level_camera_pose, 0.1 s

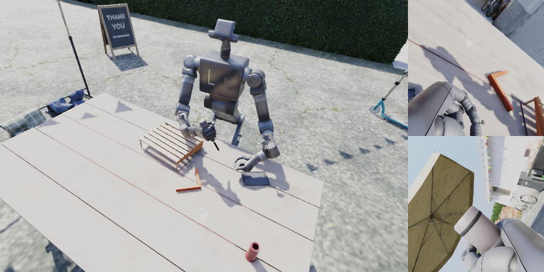R 102 629 837, 86 -51 6, 0 -11 -99, 0, tips 36 63 103, 20 35 71, 6 34 71, -8 29 68, -21 28 66. L 211 875 813, -87 32 38, 29 -29 91, 0, tips 18 -41 106, 20 -53 107, 6 -45 63, -10 -43 56, -22 -42 51. Base. Camera 948, 3 65 76, 100 -5 0
R526657459586449506500489401000t500500500i500500500m500500500r500500500l500500500 L553719453413532538529471591000t500500500i500500500m500500500r500500500l500500500 B500500500

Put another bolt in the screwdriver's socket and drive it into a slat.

R533658456586449506500489401000t498503498i502510484m499509487r499514485l499511480 L547716455413517546542476588000t501495498i500505498m500500501
